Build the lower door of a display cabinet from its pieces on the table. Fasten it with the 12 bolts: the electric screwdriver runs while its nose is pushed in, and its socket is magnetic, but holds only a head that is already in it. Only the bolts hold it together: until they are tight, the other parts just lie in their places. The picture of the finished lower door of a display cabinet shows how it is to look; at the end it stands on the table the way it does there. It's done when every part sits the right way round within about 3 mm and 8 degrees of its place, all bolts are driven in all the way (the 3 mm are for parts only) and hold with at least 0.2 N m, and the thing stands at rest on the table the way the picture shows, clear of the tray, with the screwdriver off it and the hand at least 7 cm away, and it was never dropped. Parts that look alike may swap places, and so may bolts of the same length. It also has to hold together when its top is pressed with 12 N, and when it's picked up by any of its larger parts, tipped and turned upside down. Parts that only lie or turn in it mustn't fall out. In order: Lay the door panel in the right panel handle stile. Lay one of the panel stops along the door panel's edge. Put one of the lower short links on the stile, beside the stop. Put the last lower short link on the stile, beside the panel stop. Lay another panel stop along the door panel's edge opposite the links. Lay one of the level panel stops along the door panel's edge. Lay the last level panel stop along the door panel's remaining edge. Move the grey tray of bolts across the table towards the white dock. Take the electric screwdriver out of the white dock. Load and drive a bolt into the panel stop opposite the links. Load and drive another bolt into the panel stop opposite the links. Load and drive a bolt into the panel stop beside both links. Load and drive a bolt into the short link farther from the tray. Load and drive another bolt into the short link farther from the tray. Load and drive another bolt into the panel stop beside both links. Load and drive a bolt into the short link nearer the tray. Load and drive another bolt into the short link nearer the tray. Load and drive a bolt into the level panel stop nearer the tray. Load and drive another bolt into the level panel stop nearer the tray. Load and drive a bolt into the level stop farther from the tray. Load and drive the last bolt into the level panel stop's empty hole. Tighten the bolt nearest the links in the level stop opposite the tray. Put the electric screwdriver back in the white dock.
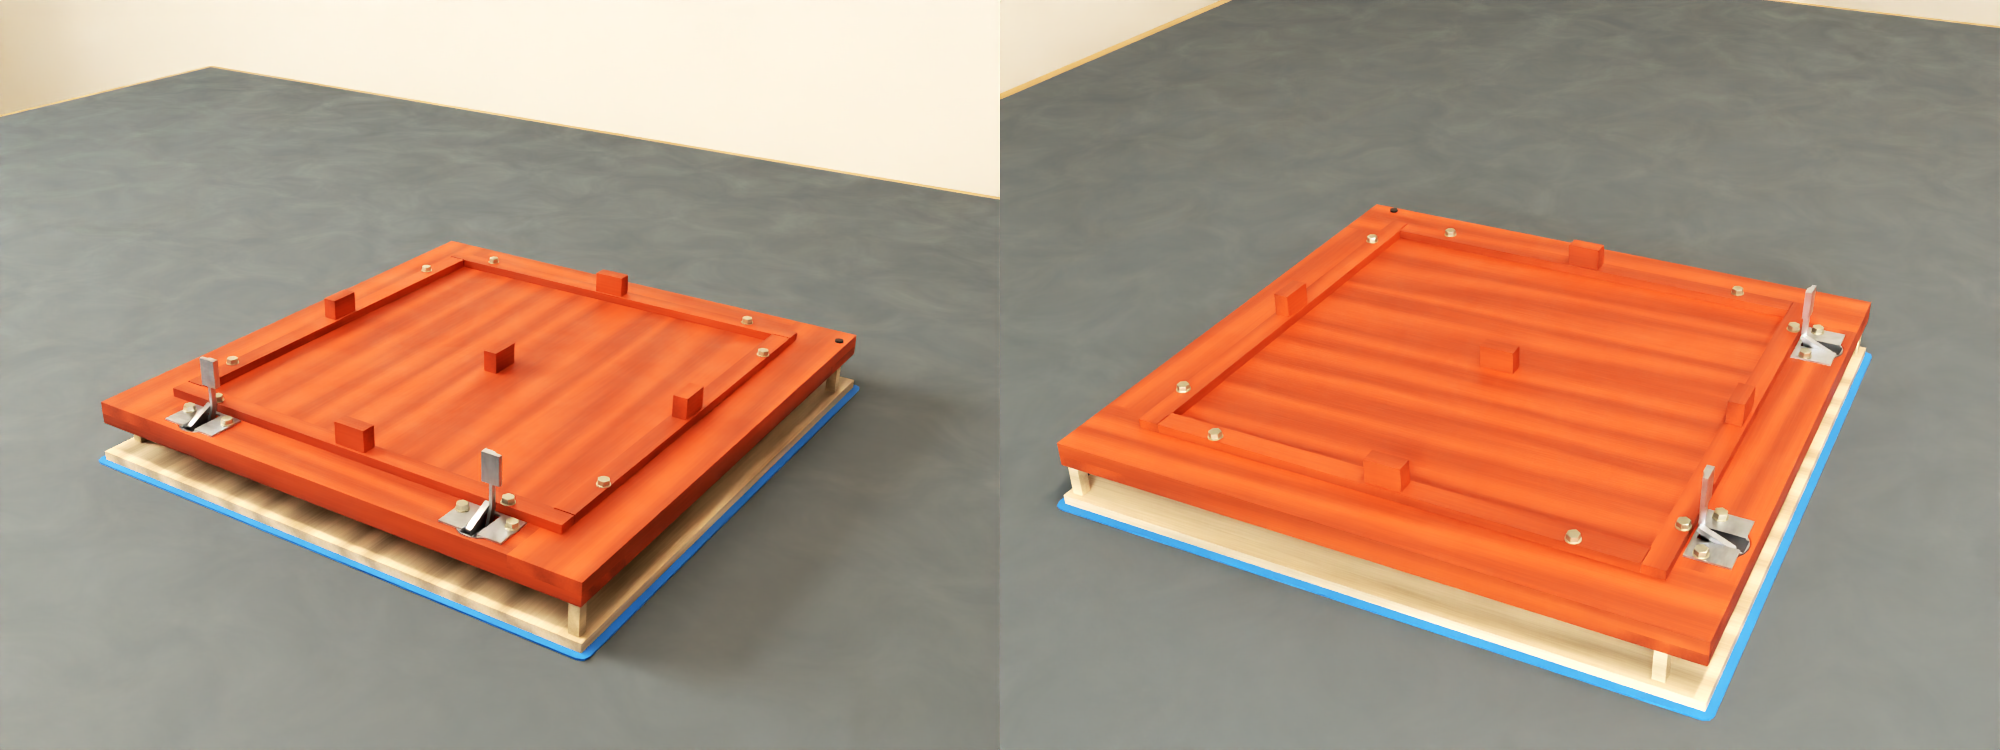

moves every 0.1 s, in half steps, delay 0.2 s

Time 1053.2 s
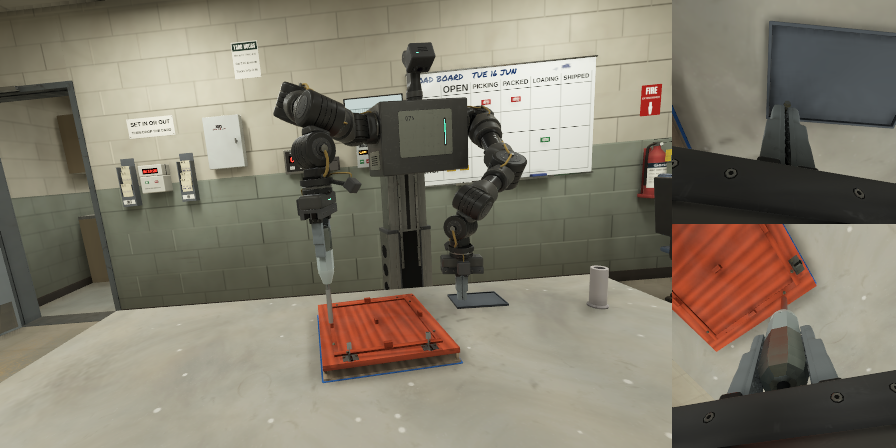C510 R490545416501600500472500404034e477455473 L585601470497600499597503475002e637511500

L487486491480582523500
L483490488474590524500
L483492488467592524500e564488496
L485492487462592522500
L485492487457590521500
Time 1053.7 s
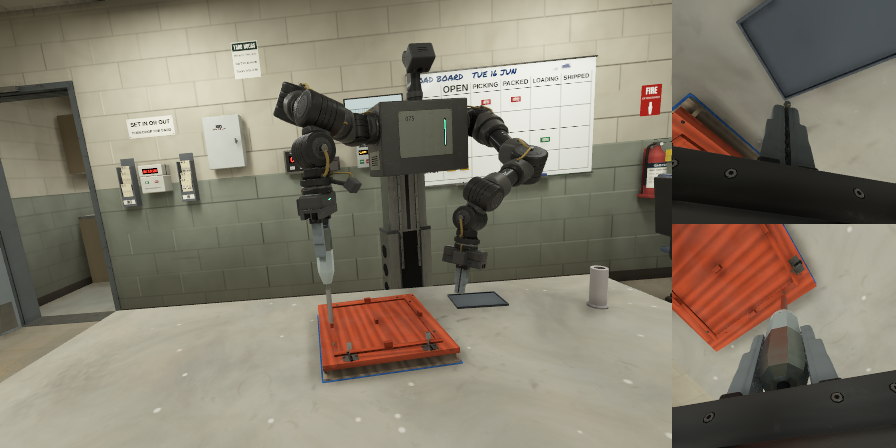C510 R490545416501600500472500404034e477455473 L581597468475596491559507419002e653508498

L485492487452586520500
L485490487447584519500e545490501
L485488487441580517500
L485488487436578515500
L485490487432576515500
